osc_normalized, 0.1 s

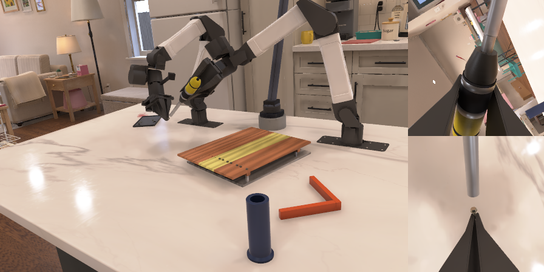R 290 -253 95, 41 41 -81, 91 -24 33, 2. L 323 -119 193, 98 -7 -17, -9 64 -76, 31. Camera 1110 585 411, -73 -60 -32, -61 79 -10

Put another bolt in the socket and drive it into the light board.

[0.001, 0.002, 0.005, 0.001, -0.004, -0.002, 1.00, 0.000, 0.000, 0.000, 0.000, 0.000, 0.000, 0.29]
